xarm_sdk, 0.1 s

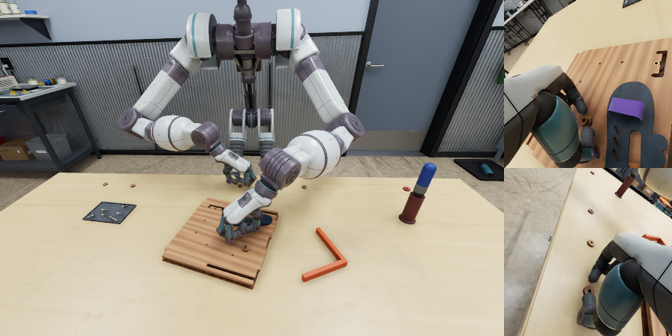R 483 -1 4, 0 0 -100, 26 97 0, 10, tips 24 37 132, 26 80 134, 9 54 86. L 763 40 21, 0 0 -100, -50 87 0, 14, tips 24 -34 133, 26 -82 135, 9 -54 92. Base. Camera 1233 127 550, -85 -9 -52, -8 100 -3
right.set_servo_cartesian([483.0, -0.6, 4.3, -180.0, 0.0, 165.0])
right.set_gripper_position(69)
right.move_thumb(24.0, 36.9, 131.9)
right.move_index(26.1, 80.0, 133.9)
right.move_middle(8.5, 54.0, 86.5)
left.set_servo_cartesian([763.5, 39.8, 21.1, -179.8, -0.1, -150.2])
left.set_gripper_position(97)
left.move_thumb(24.2, -34.4, 132.7)
left.move_index(25.7, -82.4, 135.0)
left.move_middle(8.9, -54.4, 92.3)
base.move(0.0, 0.0, 0.0)

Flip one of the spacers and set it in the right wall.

right.set_servo_cartesian([483.0, -0.6, 1.3, -180.0, 0.1, 165.0])
right.set_gripper_position(92)
right.move_thumb(23.9, 34.4, 133.1)
right.move_index(25.1, 81.2, 134.9)
right.move_middle(8.5, 54.1, 92.9)
left.set_gripper_position(98)
left.move_thumb(24.2, -34.2, 132.7)
left.move_index(25.5, -82.2, 134.8)
left.move_middle(8.9, -54.5, 92.1)
base.move(-0.1, -0.1, 0.0)
